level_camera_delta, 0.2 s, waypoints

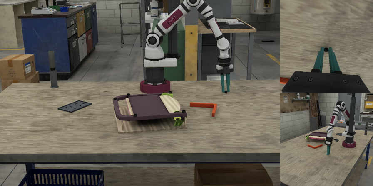R 444 611 1994, 7 100 -3, 100 -7 4, 15. Camera 635, -1 29 96, 100 3 0

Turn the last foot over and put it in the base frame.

R499501500516506498498
